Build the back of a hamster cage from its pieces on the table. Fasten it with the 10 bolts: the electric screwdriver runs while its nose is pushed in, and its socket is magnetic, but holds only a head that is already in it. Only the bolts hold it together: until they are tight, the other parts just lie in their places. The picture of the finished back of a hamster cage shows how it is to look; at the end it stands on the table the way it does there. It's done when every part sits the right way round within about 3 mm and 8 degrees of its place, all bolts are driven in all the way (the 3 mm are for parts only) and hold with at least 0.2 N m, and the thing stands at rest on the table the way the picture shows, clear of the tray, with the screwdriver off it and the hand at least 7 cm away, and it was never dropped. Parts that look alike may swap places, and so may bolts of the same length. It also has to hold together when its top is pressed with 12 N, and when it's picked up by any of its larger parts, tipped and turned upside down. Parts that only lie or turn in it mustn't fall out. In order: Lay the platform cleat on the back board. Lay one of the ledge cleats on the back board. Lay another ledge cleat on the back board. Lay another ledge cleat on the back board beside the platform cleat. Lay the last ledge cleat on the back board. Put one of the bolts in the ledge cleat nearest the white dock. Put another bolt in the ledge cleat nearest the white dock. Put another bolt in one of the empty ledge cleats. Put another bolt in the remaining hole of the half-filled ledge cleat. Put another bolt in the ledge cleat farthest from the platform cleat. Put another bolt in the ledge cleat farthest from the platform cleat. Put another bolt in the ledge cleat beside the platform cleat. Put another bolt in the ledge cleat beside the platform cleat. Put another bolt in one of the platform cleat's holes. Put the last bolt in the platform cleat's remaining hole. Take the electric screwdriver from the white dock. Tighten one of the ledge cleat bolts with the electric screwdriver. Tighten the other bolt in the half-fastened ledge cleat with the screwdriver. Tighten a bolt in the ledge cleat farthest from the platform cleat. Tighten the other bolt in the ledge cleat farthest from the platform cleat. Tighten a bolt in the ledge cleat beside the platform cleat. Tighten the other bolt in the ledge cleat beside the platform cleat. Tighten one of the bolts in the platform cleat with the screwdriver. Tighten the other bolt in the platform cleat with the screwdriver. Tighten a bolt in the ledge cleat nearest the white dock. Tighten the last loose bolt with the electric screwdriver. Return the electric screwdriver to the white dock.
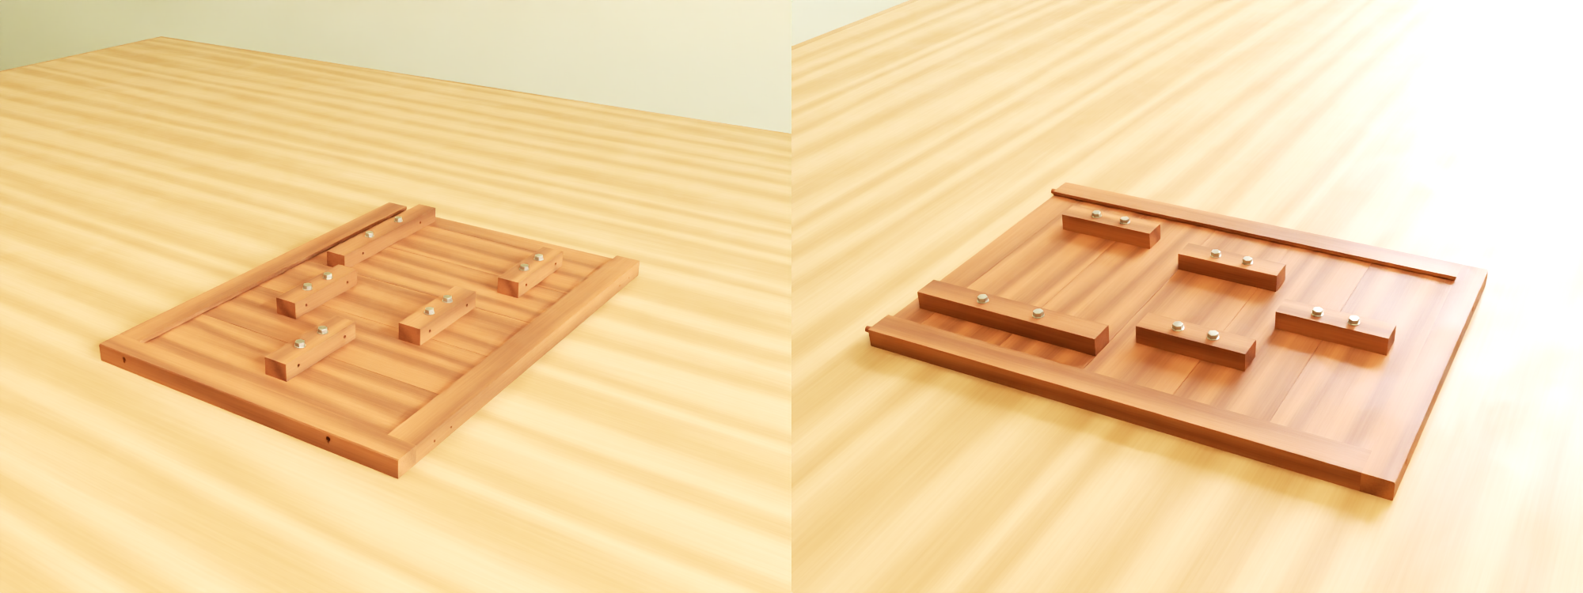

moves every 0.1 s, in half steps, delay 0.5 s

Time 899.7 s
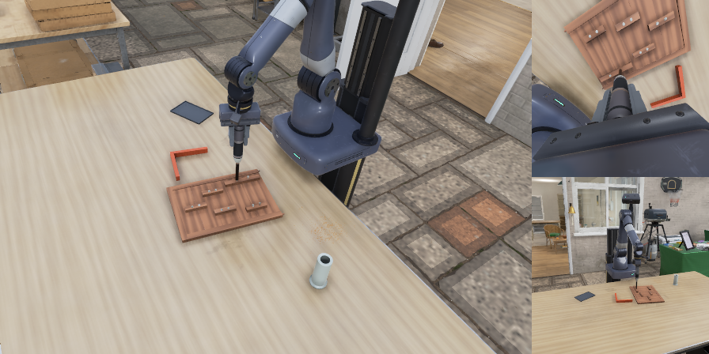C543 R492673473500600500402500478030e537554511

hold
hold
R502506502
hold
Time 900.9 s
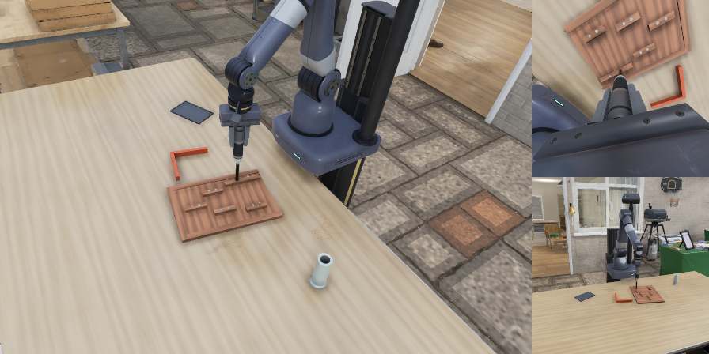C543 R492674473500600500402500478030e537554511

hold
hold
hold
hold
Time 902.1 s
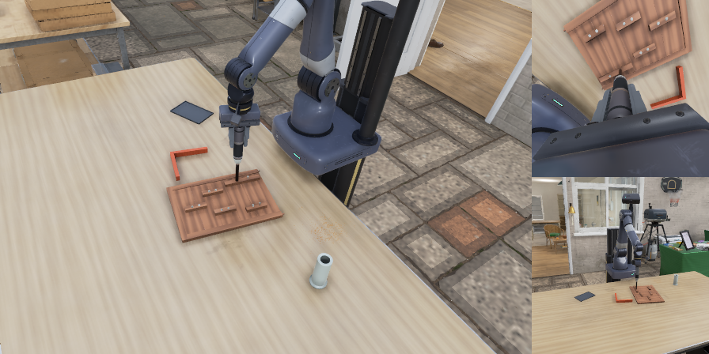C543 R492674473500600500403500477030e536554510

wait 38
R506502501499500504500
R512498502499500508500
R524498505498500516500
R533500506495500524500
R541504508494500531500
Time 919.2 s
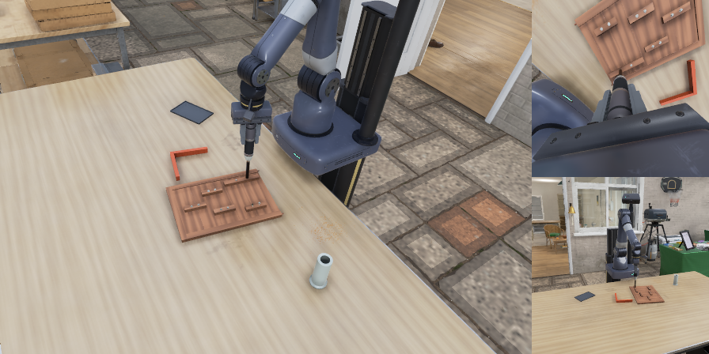C543 R501674477500600498402500479030e543552515

hold
hold
hold
hold
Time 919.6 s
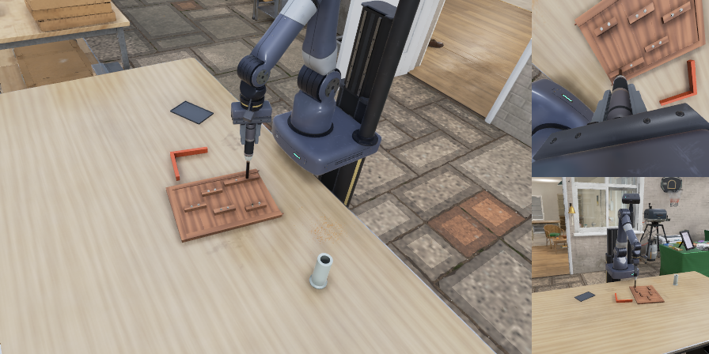C543 R501674477501600498402500479030e543552515

hold
hold
hold
hold
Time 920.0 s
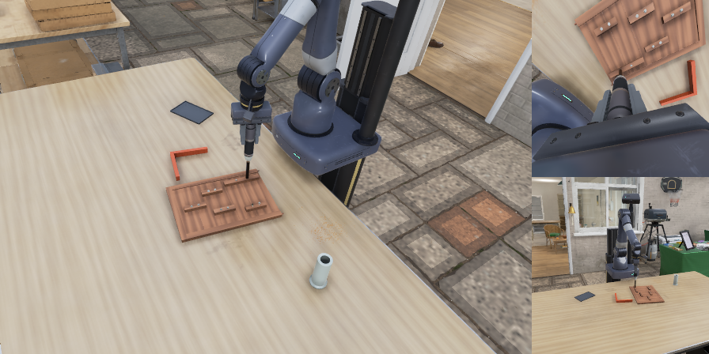C543 R501674477501600499402500478030e542552515

hold
hold
hold
R500506500502500500500
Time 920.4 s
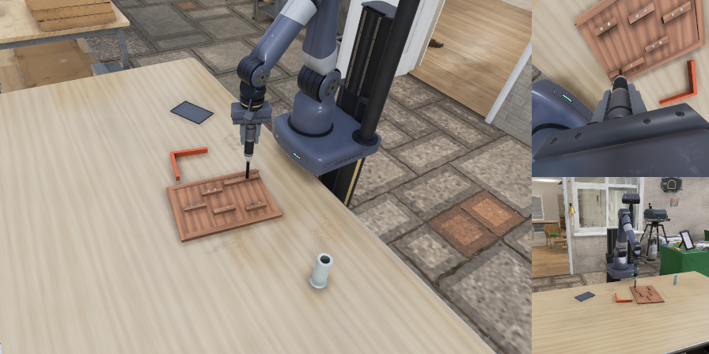C543 R501674477501600498402500479030e542552515

R501502494506500501500
R502498488510500501500
R505498476518500504500
R506502467526500505500
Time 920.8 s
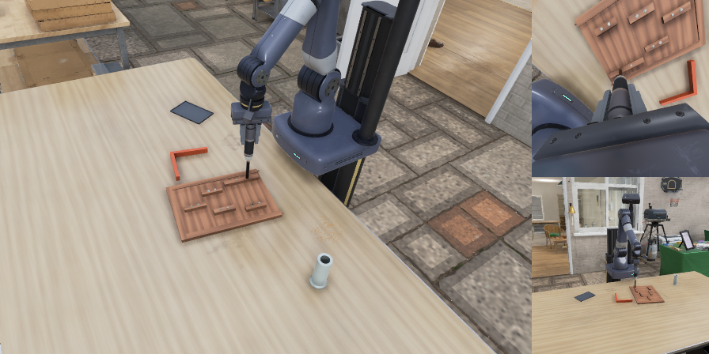C543 R501674477501600498402500479030e542552515

R506506458532500504500
R506510454534500504500
R508512455534500504500
R508512459530500504500
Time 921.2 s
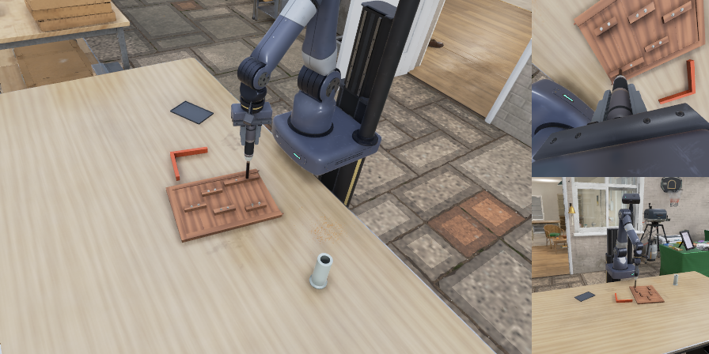C543 R501673474499600507402501479030e541553512

R506510469522500503500
R505506476514500502500
R502498488
R500488498500500500500
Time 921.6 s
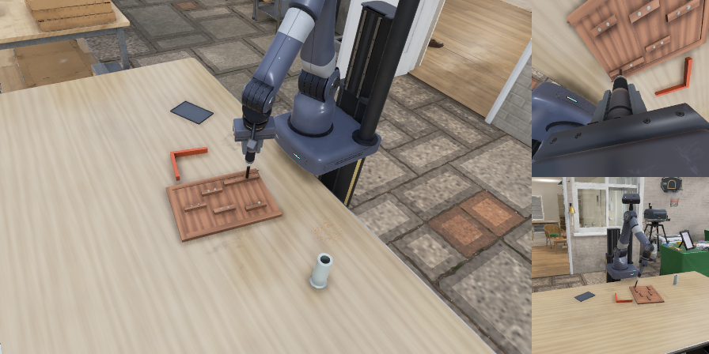C543 R502675466496595530402502479030e537556500

R499476508492500499500
R498470512484500498500
R499472506482498498500
R503478496482500498500
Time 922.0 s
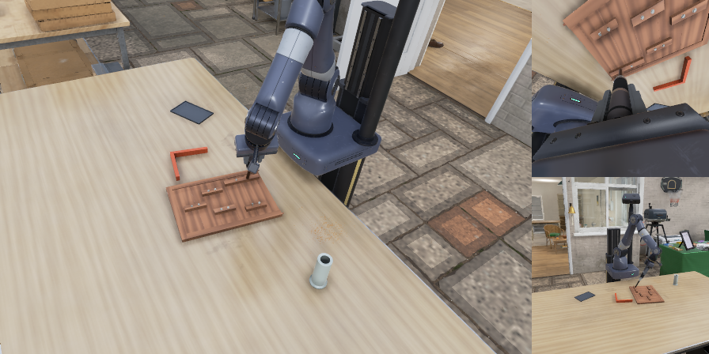C543 R503677459494589544402504480030e533563486

R504484484482500498500
R503486478480500497500
R504488470480500497500
R507490465478500495500
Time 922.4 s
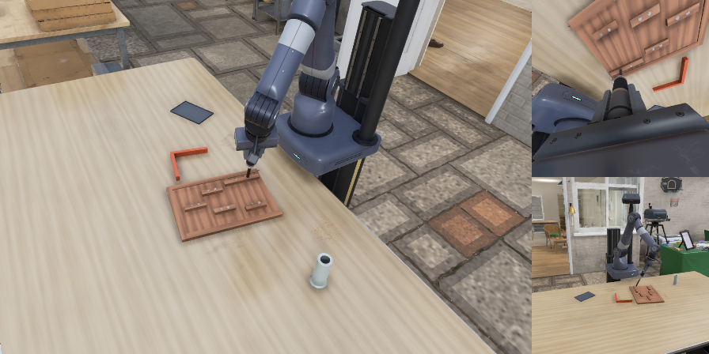C543 R503672460495593537402503479030e535560491

R508494459476500495500
R505496460478500497500
R504496466480500497500
R504496470482500498500
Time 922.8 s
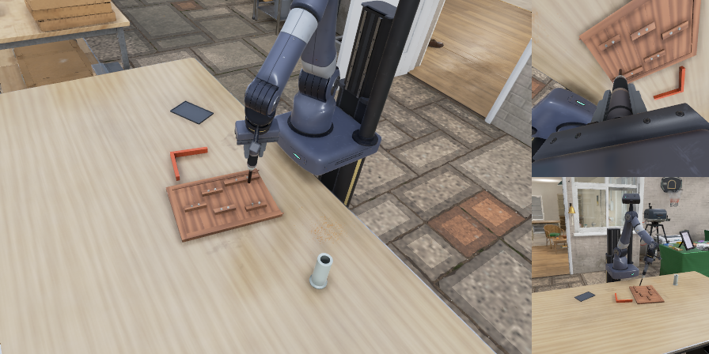C543 R504669456497597524402502479030e538557497

R503498480488500498500
R502498488492500499500
hold
hold
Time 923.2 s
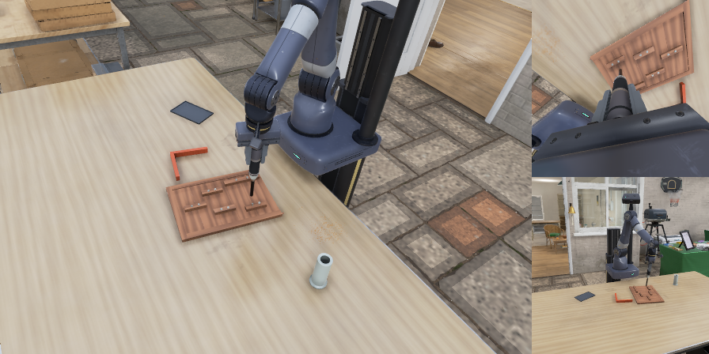C543 R505668448499600508402501478030e539556499

hold
hold
hold
hold
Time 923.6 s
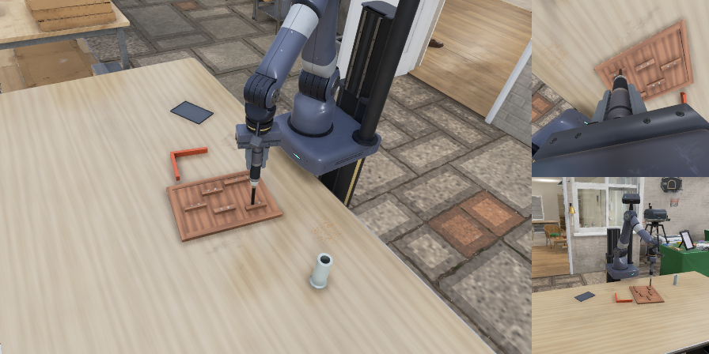C543 R506668443501600499402500478030e539556500

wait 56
R501498504
R501502508
R501504510
R499504510
R499502510
R499502510
R499504508
R499506504
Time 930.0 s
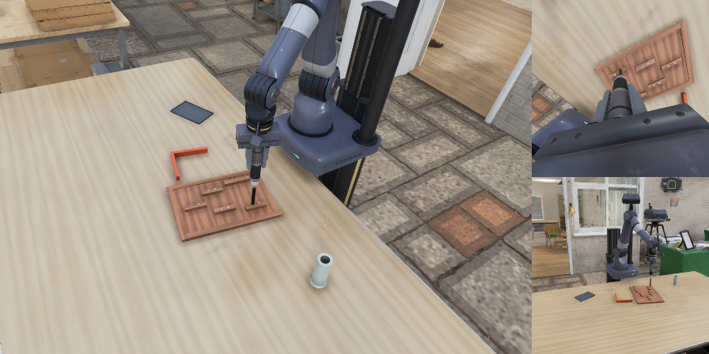C543 R506669444501600499402500478030e539556500

R502506502
R502506500
R500506500
R500508502
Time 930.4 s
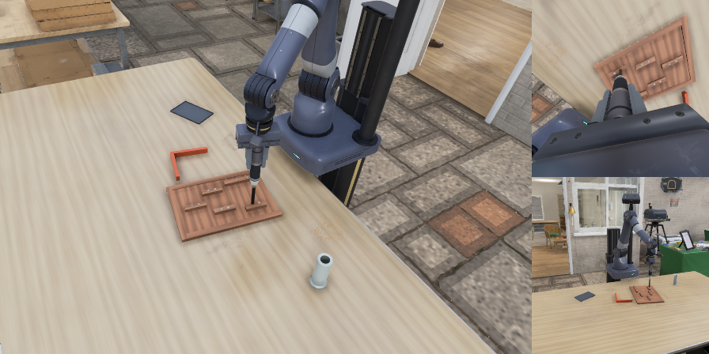C543 R506670446501600499402500478030e539556501

R500510502
hold
R500508502
R500510502
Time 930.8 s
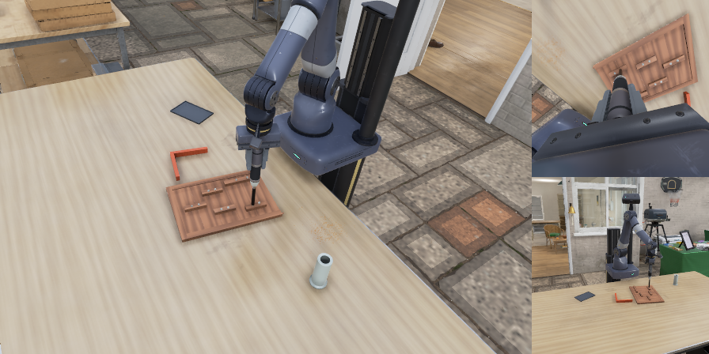C543 R506672446501600499402501478030e538556500

hold
hold
hold
hold
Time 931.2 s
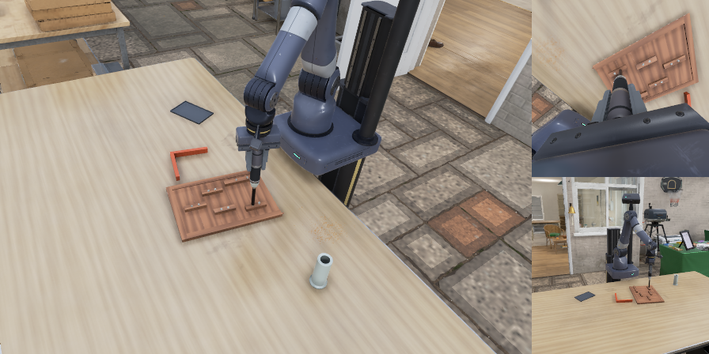C543 R506672446501600499402501478030e538556499

hold
R500508502
hold
R500508502
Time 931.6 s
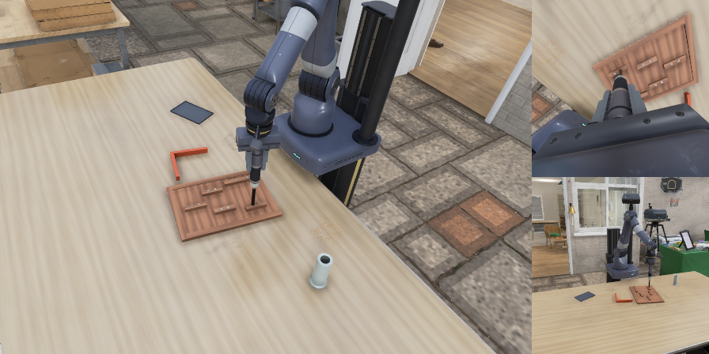C543 R506673446501600499402501478030e538556499

hold
R500508502
hold
R500508502
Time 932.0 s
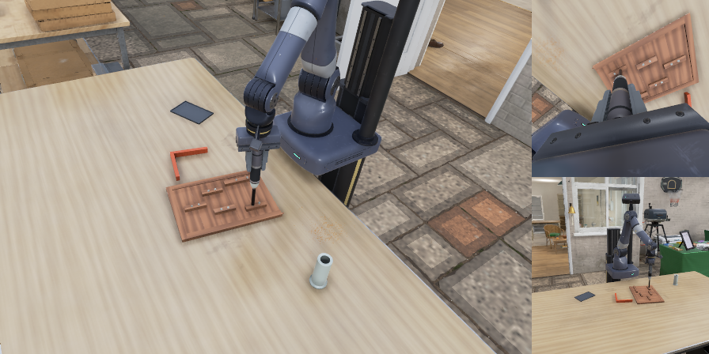C543 R506673446501600499402501478030e538556499

hold
R500508502
hold
R500508502
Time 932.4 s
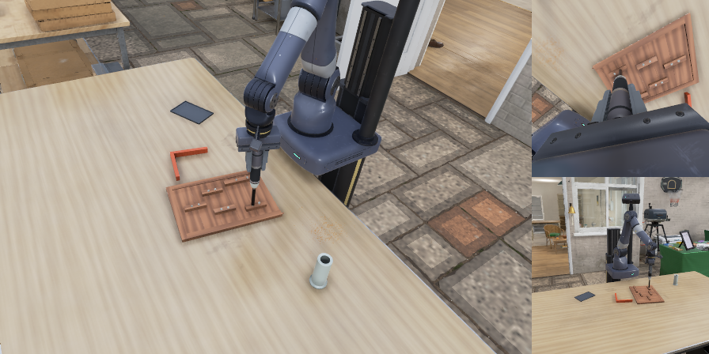C543 R506673446501600499402501478030e538556499

hold
R500508502
hold
R500508502
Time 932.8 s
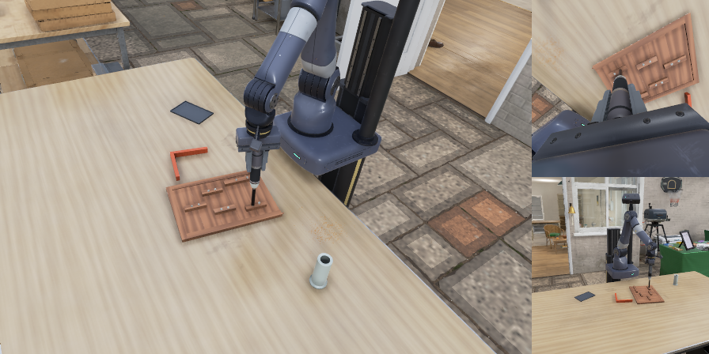C543 R506673446501600499402501478030e538556499

hold
R500508502
hold
R500508502
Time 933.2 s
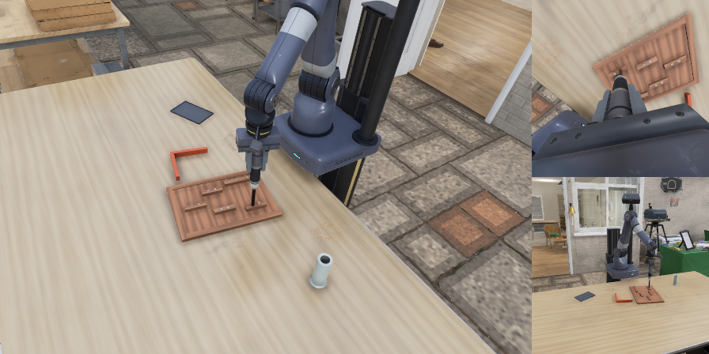C543 R506673446501600499402501478030e538556499

hold
R500508502
hold
R500508502
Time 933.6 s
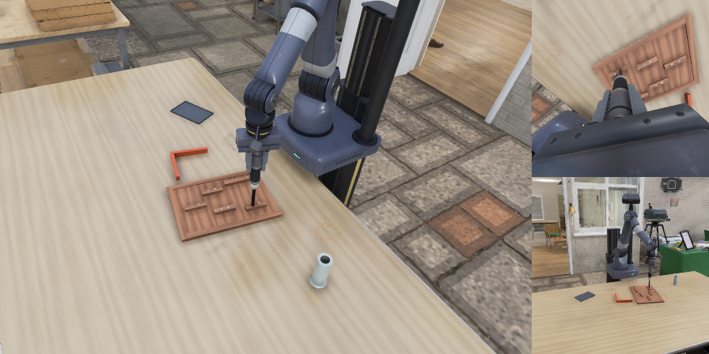C543 R506674446501600499402501478030e537557498

hold
R500508502
hold
R500508502
